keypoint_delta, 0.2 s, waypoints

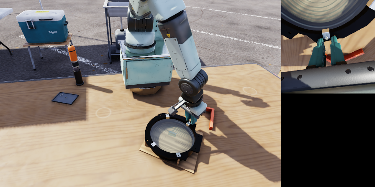R 225 521 494, 22 96 17, -61 0 79, 16. Camera 591, 1 62 79, 100 -2 0

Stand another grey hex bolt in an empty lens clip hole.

R492503494515494511515494511
